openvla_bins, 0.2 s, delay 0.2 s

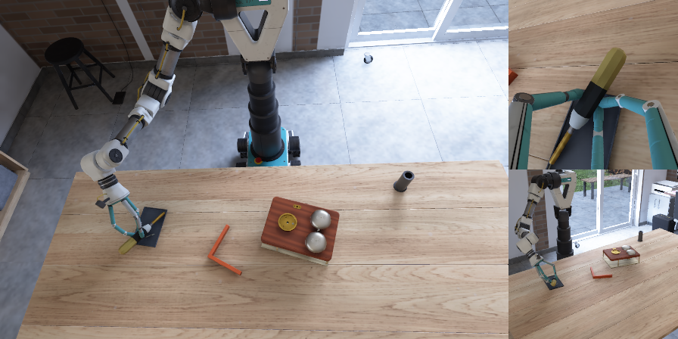R -418 236 1071, 38 89 26, -72 10 69, 19, tips 0 -23 198, 4 12 195, -4 12 195. Base. Camera 1808, -9 -49 -86

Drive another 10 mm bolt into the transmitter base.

128 128 127 137 119 138 28 128 128 128 128 128 128 128 128 128 128 128 128
